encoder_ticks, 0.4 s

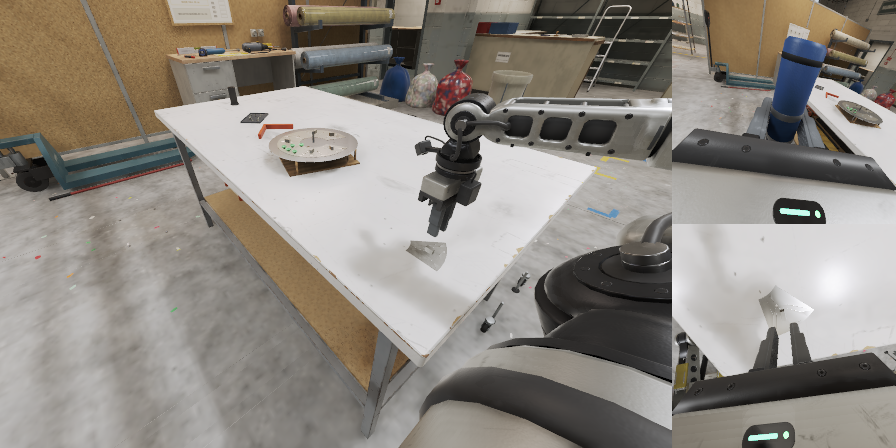R joints 55 105 -60 115 -84 84 14, 291 -474 71, -1 0 -100, -3 -100 0, 18. L joints 116 77 -118 133 -6 -36 -80, 507 213 266, 94 -34 -1, -34 -94 1, 34. Torso joints 275. Base. Head -40 38. Camera 106 -55 401, 60 -51 -62, -64 -77 0
2679,3239,1369,3354,1094,3001,2206,18,3370,2920,701,3565,1978,1642,1143,34,275,0,0,2048,1592,2481

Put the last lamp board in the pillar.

2635,3219,1310,3349,1048,2906,2218,18,3371,2920,701,3565,1979,1642,1143,0,275,0,0,2048,1592,2481
